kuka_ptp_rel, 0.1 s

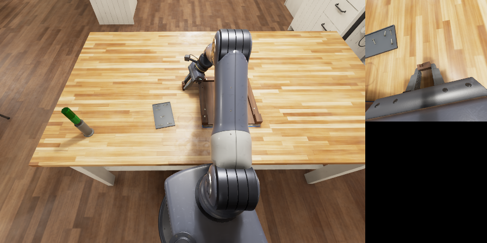R joints 14 69 54 36 70 -120, 638 -18 787, 0 57 -82, 100 -1 0, 28. Torso joints 471. Base. Camera 8 138 1481, 50 -11 -86, -22 -98 0

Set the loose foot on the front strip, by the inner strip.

PTP_REL {A1 -0.01, A2 -0.34, A3 -0.03, A4 -0.07, A5 0.29, A6 0.24}
GRIP(17.7)
